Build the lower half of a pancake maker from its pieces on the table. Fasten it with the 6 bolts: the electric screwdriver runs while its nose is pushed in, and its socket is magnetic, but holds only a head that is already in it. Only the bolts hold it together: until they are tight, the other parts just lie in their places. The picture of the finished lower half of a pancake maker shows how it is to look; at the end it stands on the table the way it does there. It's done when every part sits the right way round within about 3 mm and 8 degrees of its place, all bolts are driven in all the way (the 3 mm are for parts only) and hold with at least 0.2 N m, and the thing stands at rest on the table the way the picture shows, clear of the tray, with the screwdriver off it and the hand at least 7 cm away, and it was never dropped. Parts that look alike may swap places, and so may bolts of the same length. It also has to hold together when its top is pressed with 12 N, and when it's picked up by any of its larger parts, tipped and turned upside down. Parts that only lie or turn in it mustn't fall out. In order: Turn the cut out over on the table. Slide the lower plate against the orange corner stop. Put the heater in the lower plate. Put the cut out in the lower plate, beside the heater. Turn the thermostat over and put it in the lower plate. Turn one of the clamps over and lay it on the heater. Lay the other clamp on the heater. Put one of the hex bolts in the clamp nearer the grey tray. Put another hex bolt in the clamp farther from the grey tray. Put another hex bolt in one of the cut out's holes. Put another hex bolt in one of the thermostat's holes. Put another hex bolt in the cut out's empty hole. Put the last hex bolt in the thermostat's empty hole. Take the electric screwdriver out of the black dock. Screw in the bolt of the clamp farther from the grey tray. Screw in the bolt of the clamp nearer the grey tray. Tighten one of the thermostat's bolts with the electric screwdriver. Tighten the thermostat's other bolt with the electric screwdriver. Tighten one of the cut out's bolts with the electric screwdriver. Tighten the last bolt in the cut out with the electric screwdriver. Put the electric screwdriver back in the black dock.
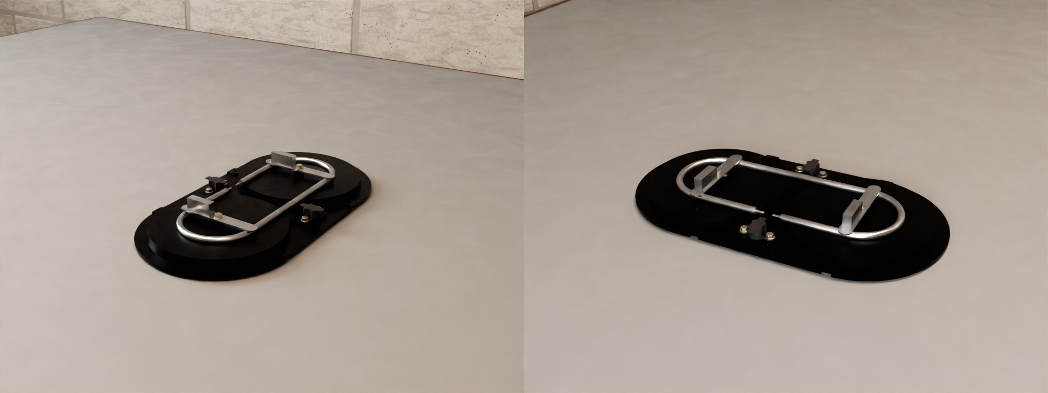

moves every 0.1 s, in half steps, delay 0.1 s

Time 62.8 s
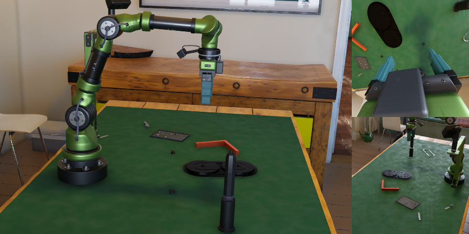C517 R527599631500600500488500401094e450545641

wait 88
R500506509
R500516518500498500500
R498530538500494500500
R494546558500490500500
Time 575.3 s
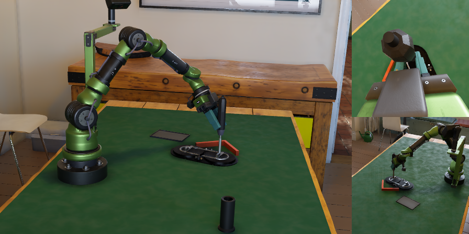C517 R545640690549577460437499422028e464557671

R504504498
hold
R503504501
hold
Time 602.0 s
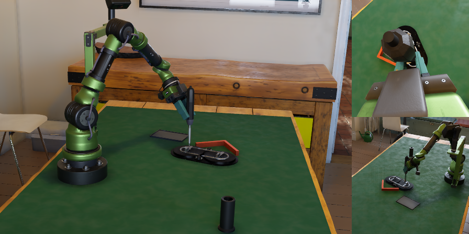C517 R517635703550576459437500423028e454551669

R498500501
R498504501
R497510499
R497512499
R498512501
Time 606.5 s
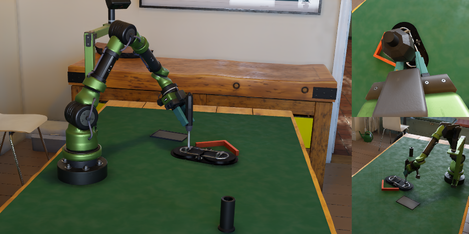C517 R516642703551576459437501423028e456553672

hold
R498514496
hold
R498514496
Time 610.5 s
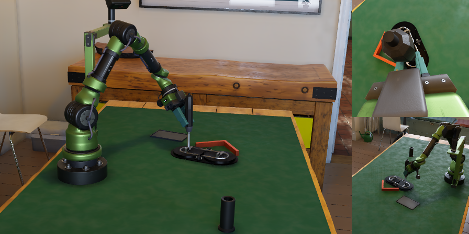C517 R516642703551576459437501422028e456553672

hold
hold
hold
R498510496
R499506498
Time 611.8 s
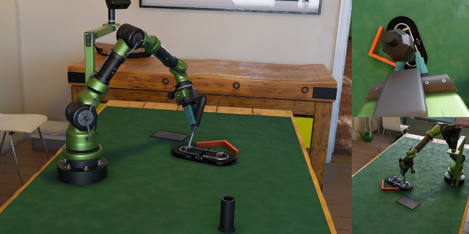C517 R523641702528589463441486421028e464556669

R528502498505496524500
R520494500502496513500
R512488497
R505488497
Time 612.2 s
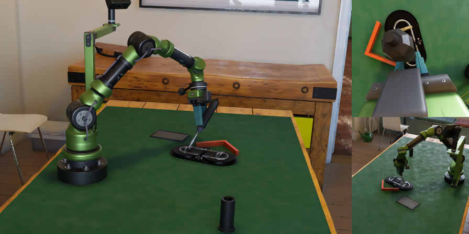C517 R529642702511593466446477419028e472562668

hold
hold
hold
hold
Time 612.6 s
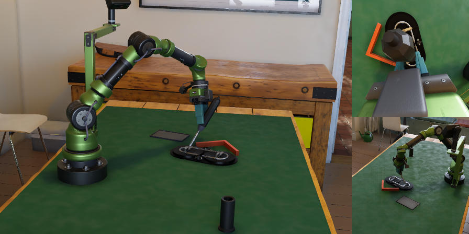C517 R529641702511593466446477419028e472562668

hold
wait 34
R501496502499500498500
R502492504498500496500
R504488509498500490500
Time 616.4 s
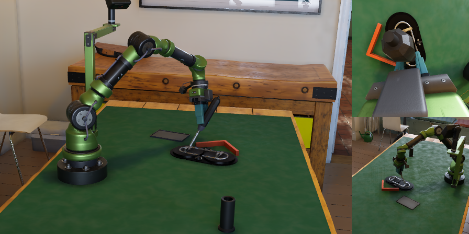C517 R529641702512593466446477419028e472562668

R509484515493502481500
R512482525486502471500
R516484534482502462500
R518492538482502458500
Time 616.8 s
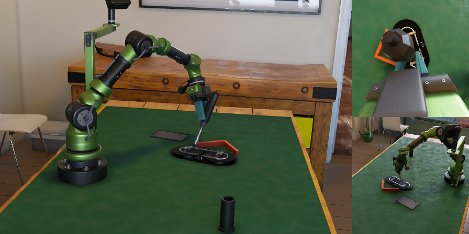C517 R531638706526588459442480421028e470561672

R515502533485502463500
R511508524490502474500
R508510512495500485500
R504506505
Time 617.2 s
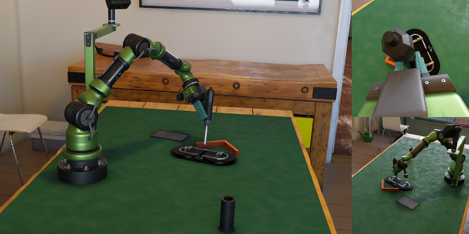C517 R535638712545575451437488424028e467565682

hold
R500500500
hold
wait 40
R497502495505500496500
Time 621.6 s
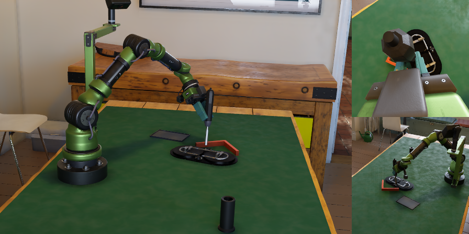C517 R535639712546574451437488423028e467565682

R494508487510500493500
R493510486514500493500
R494508487514500493500
R496506491509500496500
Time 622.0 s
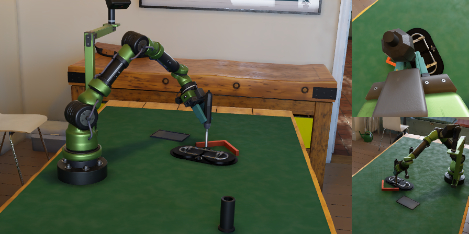C517 R534641710549576457437497423028e466562679

R498504496
R500504500
R498504501500500500500
R496504497
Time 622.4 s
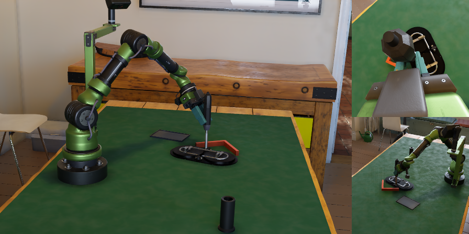C517 R534642709550576459437500423028e465561677

hold
R498504496
R498504496
hold
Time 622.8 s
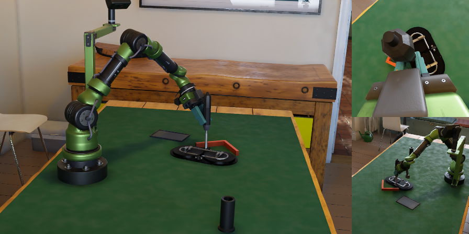C517 R533642709550576459437500422028e465560677

R496504497
R496504500
R496504502
R499502503
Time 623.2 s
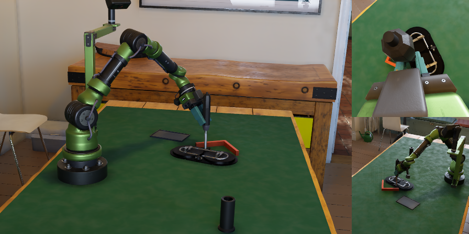C517 R533643709550576459437500423028e465560676

R500500504
hold
hold
hold
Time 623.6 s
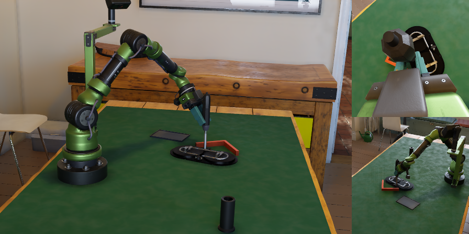C517 R533642709550576459437500423028e465561677

hold
hold
hold
hold
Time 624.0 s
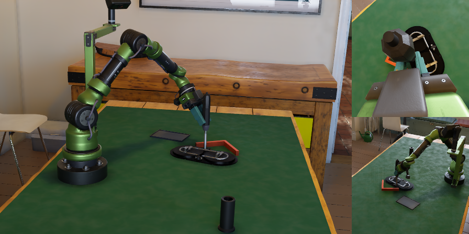C517 R533642709550576459437500423028e465560677

R500496500
R500490500
R498486501501500497500
R496490500502500495500
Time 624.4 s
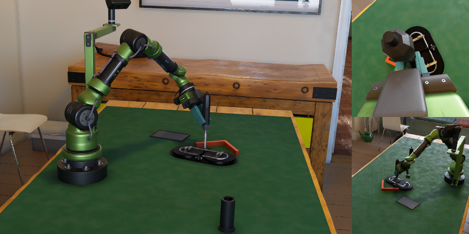C517 R533641709550577459437500423028e465560677

R491494500501500488500
R487494500502498481500
R484492499503498479500
R481494498504498476500
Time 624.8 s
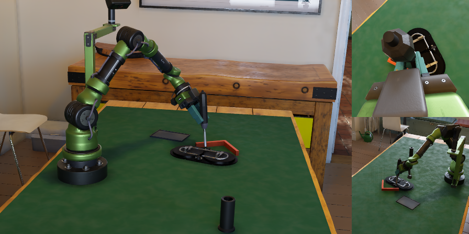C517 R530640709558572461438508422028e462558676

R484494499503500479500
R489496501502500486500
R496496500501500493500
hold
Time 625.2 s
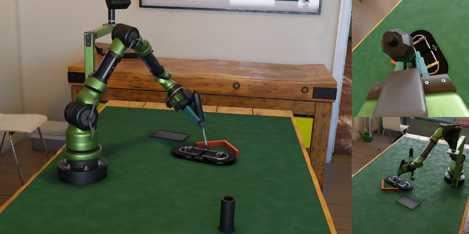C517 R528639709567565463440518422028e458556676

hold
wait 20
R501500497503500501500
R509504491509500509500
R516508486513500518500
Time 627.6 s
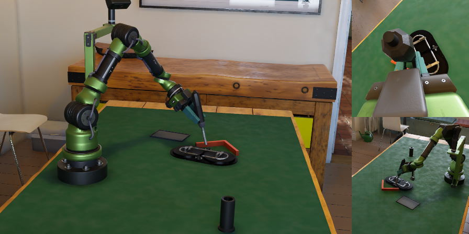C517 R528640709567565464440518422028e457555676

R516510483515500522500
R515510484516500519500
R509508491
R503504496502500504500
